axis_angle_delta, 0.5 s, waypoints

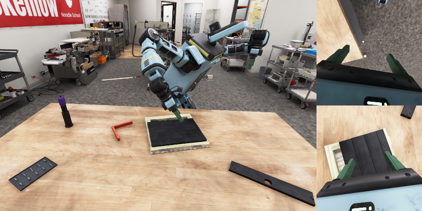R 201 -605 126, 52 24 -82, 59 -79 14, 87. L 430 41 306, 0 0 -100, 0 100 0, 110. Base. Camera 526 -1303 594, -49 73 -47, 83 56 1

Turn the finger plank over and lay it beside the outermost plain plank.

right position: 18.7 -3.1 0.2; rotation: 0.20 0.11 -0.97 16.1; gripper: 8.8
left position: 0.0 0.0 0.0
base: 0.0 0.0 0.0
